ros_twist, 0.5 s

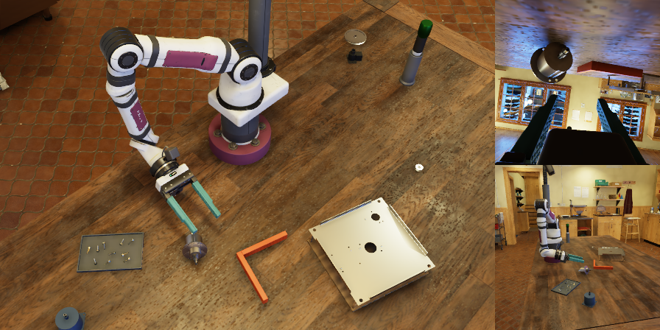R 163 -271 841, 96 -8 -27, 7 100 -3, 56. Camera 673 -657 1880, -42 44 -79, 70 71 2

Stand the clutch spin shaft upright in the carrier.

twist: {linear: {x: -0.050, y: -0.043, z: -0.074}, angular: {x: 0.51, y: 0.00, z: -0.77}}
gripper: {position: 0.056}
